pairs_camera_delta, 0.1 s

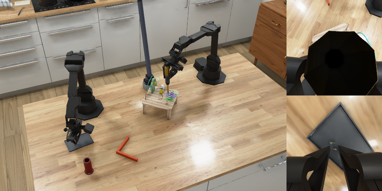R -379 264 1728, 1 78 63, 16 -62 77, 17. L 145 -109 1848, -31 89 34, -66 -45 60, 28. Camera 1310, -1 -78 -63

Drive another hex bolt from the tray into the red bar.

R: position x=+0 y=+0 z=+0 | L: position x=+0 y=+0 z=+0 rotation rx=+0.1 ry=+0.1 rz=+0.0 grip=-5
